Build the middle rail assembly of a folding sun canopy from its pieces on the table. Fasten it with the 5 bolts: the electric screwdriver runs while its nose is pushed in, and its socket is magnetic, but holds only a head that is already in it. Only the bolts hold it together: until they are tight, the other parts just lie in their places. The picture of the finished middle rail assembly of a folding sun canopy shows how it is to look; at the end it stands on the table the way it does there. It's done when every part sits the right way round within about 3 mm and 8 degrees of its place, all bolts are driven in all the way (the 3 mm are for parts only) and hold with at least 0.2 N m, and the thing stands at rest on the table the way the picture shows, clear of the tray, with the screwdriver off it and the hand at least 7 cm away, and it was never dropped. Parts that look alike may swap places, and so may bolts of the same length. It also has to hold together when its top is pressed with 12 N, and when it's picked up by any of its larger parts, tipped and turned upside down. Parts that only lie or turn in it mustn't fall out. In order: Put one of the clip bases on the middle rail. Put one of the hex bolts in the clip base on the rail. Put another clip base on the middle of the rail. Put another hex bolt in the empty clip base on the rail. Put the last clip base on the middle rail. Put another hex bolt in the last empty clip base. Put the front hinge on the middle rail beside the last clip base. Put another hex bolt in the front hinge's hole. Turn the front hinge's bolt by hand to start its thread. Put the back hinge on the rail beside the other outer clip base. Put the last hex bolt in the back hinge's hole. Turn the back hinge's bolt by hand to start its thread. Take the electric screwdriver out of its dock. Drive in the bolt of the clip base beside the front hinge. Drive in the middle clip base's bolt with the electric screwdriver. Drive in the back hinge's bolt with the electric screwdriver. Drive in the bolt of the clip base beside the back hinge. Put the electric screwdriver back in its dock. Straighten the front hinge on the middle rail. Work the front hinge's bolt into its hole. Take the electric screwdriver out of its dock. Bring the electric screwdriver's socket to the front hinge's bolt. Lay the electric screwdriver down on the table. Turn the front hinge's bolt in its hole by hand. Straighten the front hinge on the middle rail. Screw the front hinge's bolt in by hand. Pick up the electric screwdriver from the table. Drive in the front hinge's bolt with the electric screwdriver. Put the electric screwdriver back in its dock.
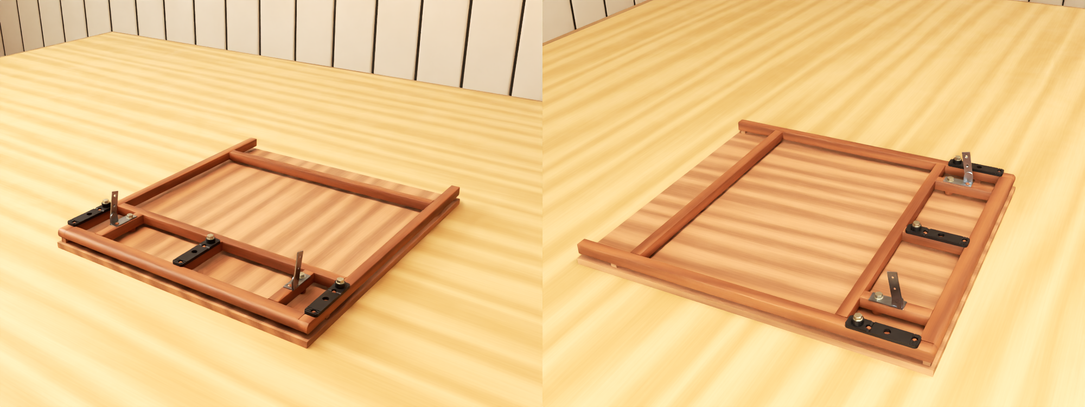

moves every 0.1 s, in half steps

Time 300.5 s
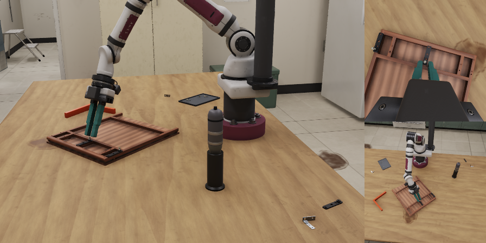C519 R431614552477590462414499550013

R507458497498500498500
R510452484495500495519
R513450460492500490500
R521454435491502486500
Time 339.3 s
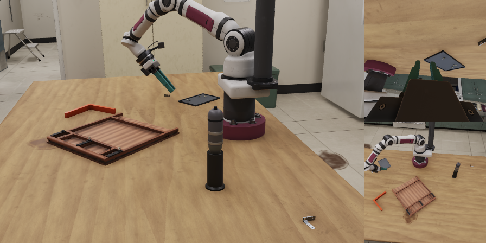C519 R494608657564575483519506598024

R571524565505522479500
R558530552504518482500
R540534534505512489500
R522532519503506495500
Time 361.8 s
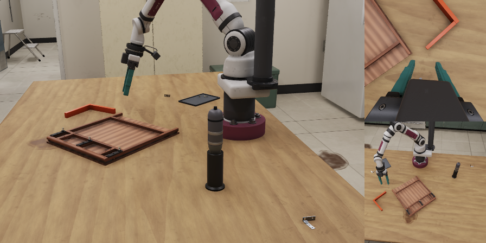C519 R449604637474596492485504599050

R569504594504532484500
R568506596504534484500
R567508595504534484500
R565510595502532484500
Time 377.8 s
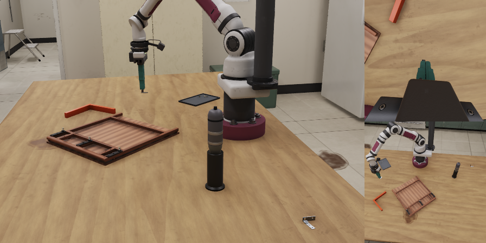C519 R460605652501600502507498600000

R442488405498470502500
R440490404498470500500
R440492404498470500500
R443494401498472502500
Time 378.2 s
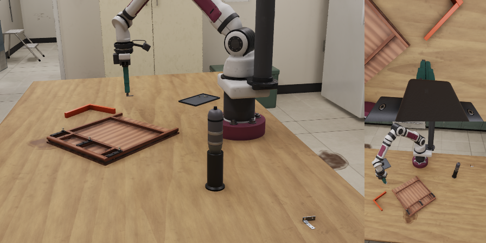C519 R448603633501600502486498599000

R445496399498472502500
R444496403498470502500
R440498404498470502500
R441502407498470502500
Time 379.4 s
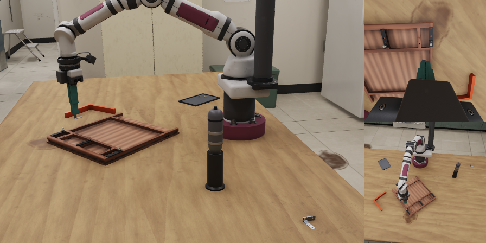C519 R413605575500600503431498572000

R453520428498478502500
R465524447500484502500
R477526464500490502500
R488524479499494504500
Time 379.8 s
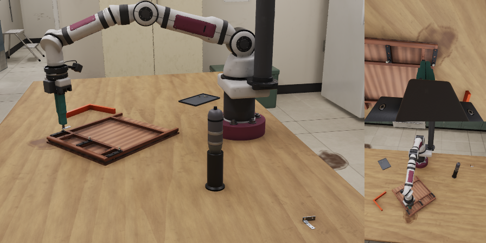C519 R407609565500600503424498564000

R494518490
R498510498
R498504500498500500500
hold
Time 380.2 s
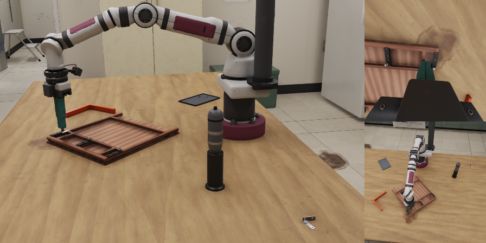C519 R407611564499600502423498564000

hold
hold
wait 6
R502504500
R502510500
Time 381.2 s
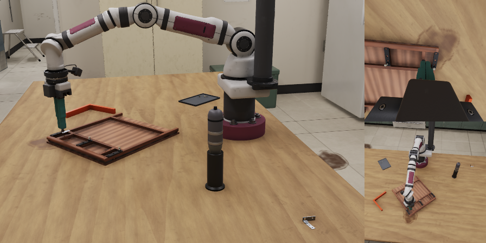C519 R407612564499600502423498564000

R502512500
R502510500
R502508500
hold
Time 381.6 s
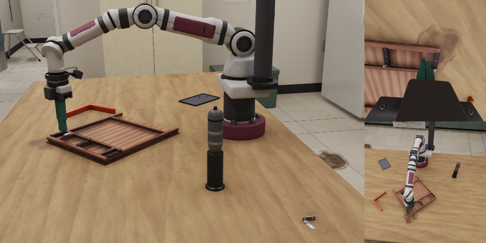C519 R407614564499600502423498564000

R500502500
R500502500
hold
R500502498
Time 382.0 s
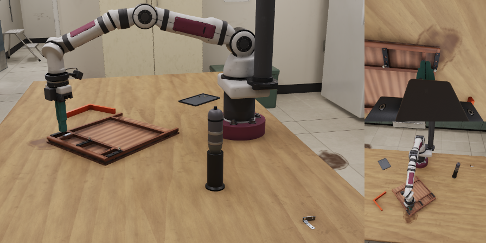C519 R407614564499600502423498564000

R502502498
R502502500
R500502502
hold
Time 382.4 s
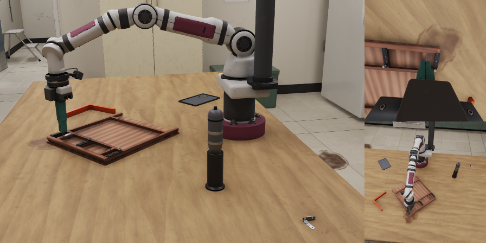C519 R407614564499600502423498564000

R500502500
R500502500
R500504500
hold
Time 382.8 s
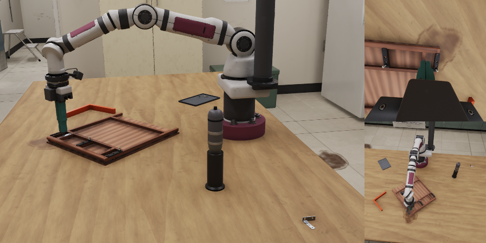C519 R407614564499600502423498564000

hold
R500500500
hold
hold
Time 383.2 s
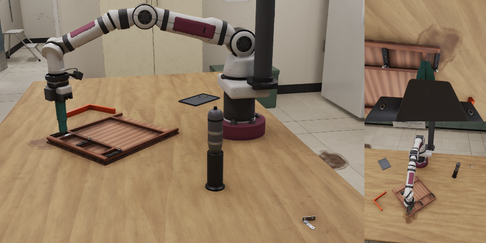C519 R407614564499600502423498564000

hold
hold
hold
hold
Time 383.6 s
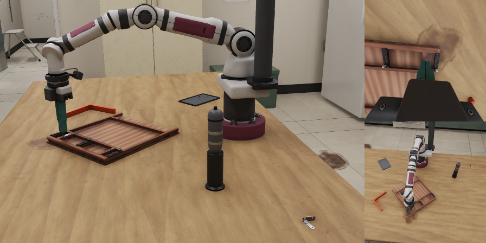C519 R407614564499600502423498564000

hold
hold
hold
hold
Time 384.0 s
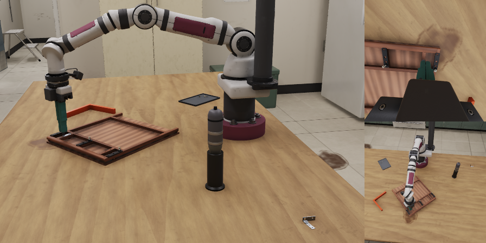C519 R407614564499600502423498564000

R500500500500500500514
R502500500500500500511
hold
R500500500
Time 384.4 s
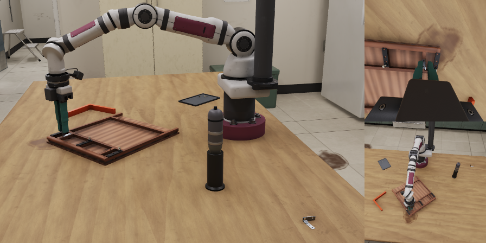C519 R408614564499600502423498564011

hold
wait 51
R500498500
R500492500
R500484500
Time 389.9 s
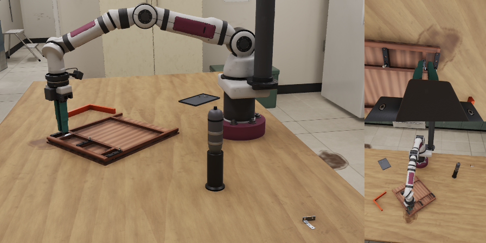C519 R407614564499600502423498564011

R502474502500502498500
R506464508505502497500
R520462521510504494500
R537466537516508491513
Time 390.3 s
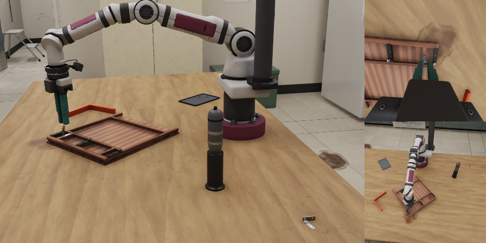C519 R409607566501600505424497565011

R555474556526512485500
R572480572535514481500
R581488584540516478500
R584490589540514476500
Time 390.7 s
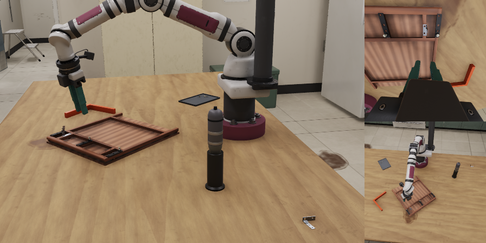C519 R422603580513596525430491571024

R586492591538512476500
R588494590538510476500
R586494591536508475500
R584494591536506475500
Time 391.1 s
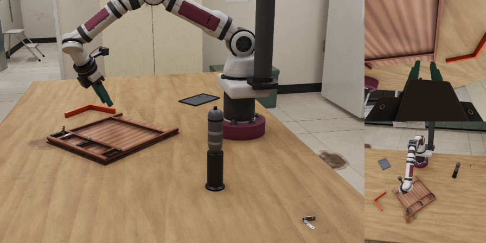C519 R440602598529584546433483572024

R582494589534504475500
R581494584532500475500
R581496586528498476500
R581500586526496477500
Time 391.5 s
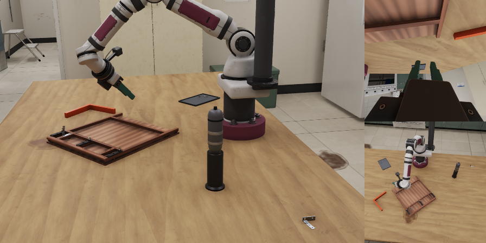C519 R457600616542566562430479569024

R579502586524496477500
R577502583521494478500
R580504582519490480500
R580504580517488479500
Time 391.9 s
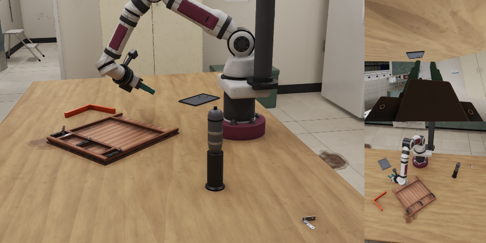C519 R473601633547550573424480562024

R580508582513488480500
R580510582508488481500
R578512579506486483500
R576512579504484484500
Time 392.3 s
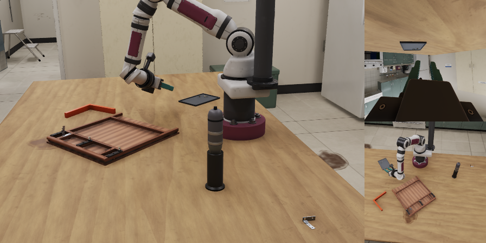C519 R489603650546539580417487554024

R574514580501484486500
R574516580498484489500
R576518581496482491500
R576522579492482490500
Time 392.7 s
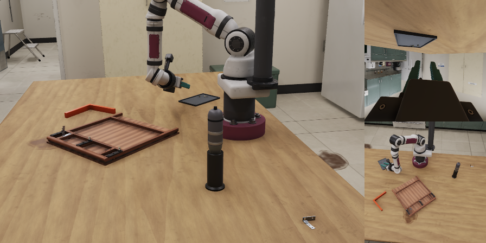C519 R505606667539537584410494544024

R570530569492484492500
R557534556491488496500
R540538540492490498500
R525536524
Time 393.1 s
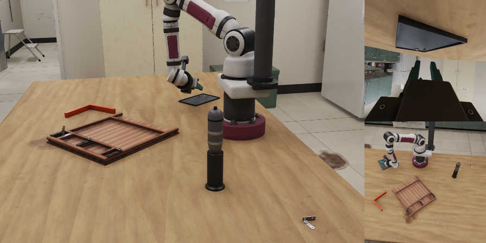C519 R517613679533541585407500536024

R512530511
R503520503
R500510500
hold
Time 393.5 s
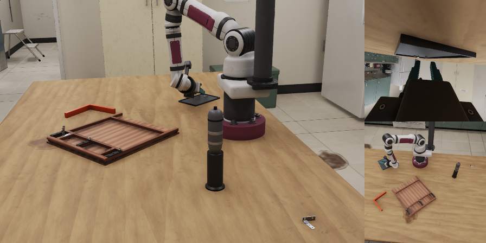C519 R518617681532541585406500535024

hold
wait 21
R500502502500498500494
R501504504
R503504505500498500494
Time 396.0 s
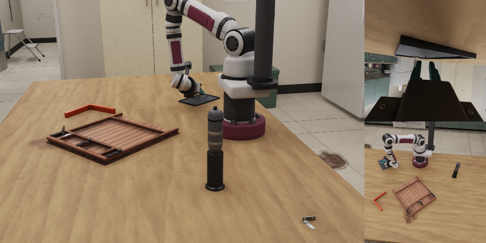C519 R518618681531541586406500534018

R503506505500496500494
R503508505
R502510502
R500510500
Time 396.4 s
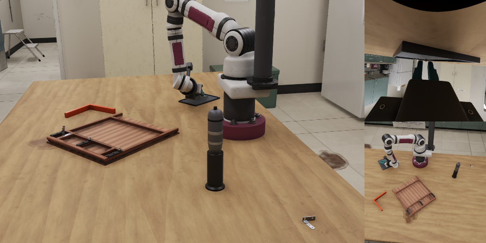C519 R519619682530541586405500533012

R498508500
R498508500
R498508500
R500500500
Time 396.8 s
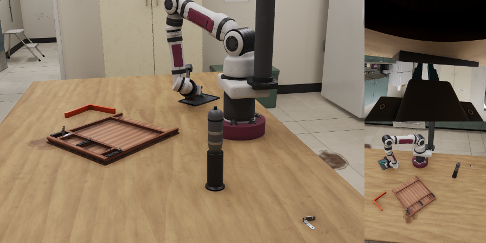C519 R519620682530540586406500533012

hold
hold
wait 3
R500500500500500500496
hold
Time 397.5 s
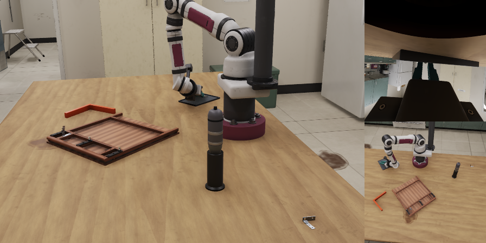C519 R519620682530541586405500533012

R500500500498500500496
R500500500498500500497
R500500500500500500497
hold
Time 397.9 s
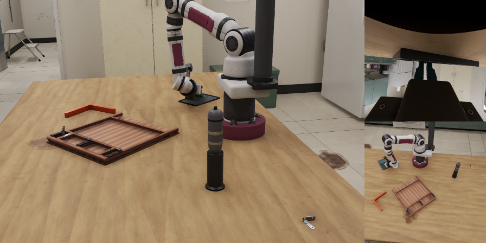C519 R519620682530542586405501533006

hold
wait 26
R500496500
R500490500
R495480495500502500500
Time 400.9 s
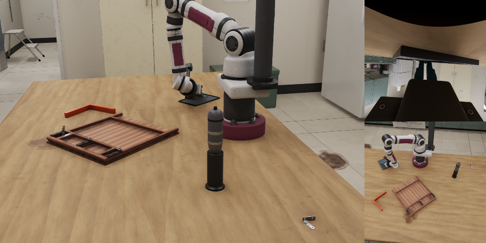C519 R519619682530541586405501533006

R488470489500504500500
R477464474500508500500
R465464457500512502500
R450468441499518504500
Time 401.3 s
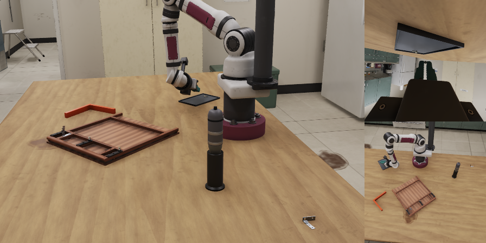C519 R514612677534542584407500537006

R438474430497522505500
R432480421494522507500
R433484417491522510500
R432486413489522514500
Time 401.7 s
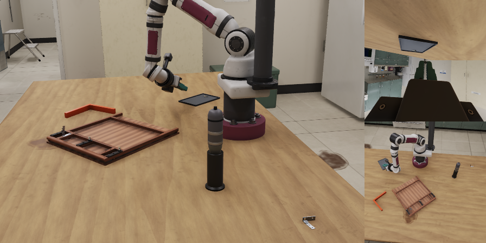C519 R501607661544546577414497551006

R429488414488520516500
R427490416486520517500
R425492417483520519500
R424494419483518521500
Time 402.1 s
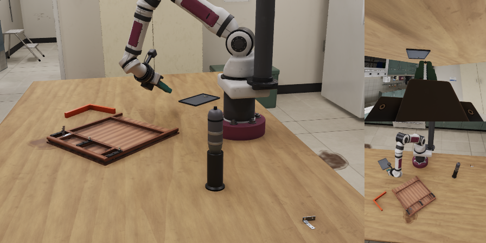C519 R486605643547558566422492563006

R424498419483516523500
R425500417480516526500
R425502415477514528500
R423502415475512527500
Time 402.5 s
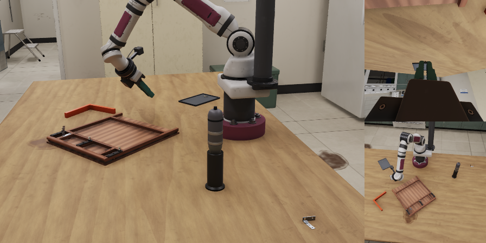C519 R470604626542573553431488572006

R419502414475510529500
R418502411474510531500
R418502411474510533500
R418504411472508533500
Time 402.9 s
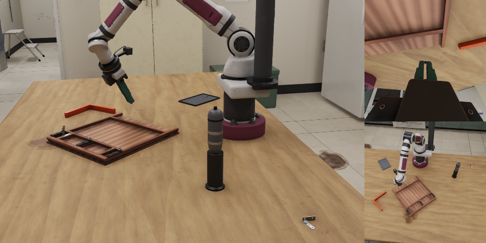C519 R454605608529588537439487578006

R416506411470506534500
R418506411469506536500
R416506411469506536500
R418508411469504536500
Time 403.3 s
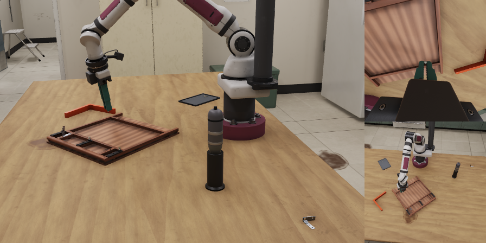C519 R436606590508598518446489583006

R417508413467504536500
R420510418468504534500
R424514427472502531500
R436518440478502526500
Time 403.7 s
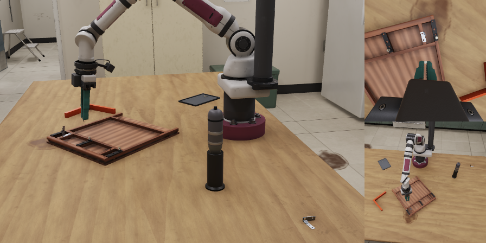C519 R420608573486599498449494586006

R451520456483502519500
R467520472489500512500
R479516485
R491512496
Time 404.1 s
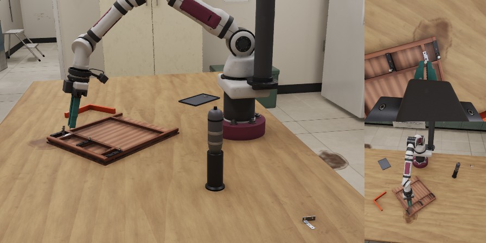C519 R413612567477597490450497587006

R496504499
hold
hold
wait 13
R500502500
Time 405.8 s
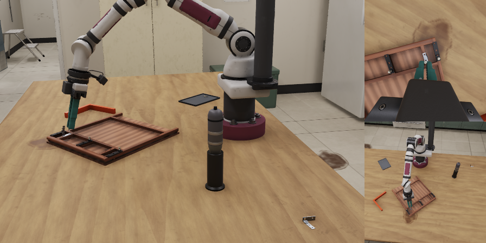C519 R412613567477597490450497587006

R498506502502500502500
R498510502
R498510500503500503500
R498508500
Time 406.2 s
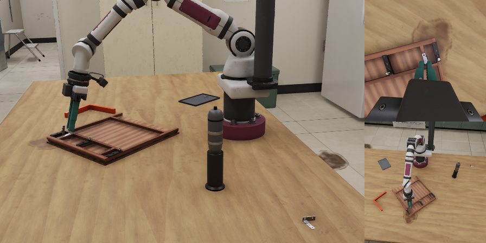C519 R412614567475597492450495586006

R498508500
hold
R500502500
R500502500
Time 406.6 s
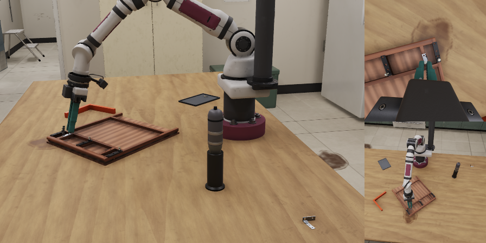C519 R412615567475597492450494586006

R500502498
hold
R500500502
R500500502
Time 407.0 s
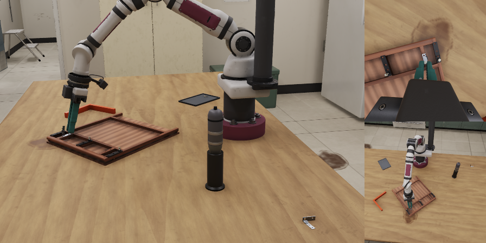C519 R412616567475597492450494586006

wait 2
R500502500
hold
R500502500
R502502500
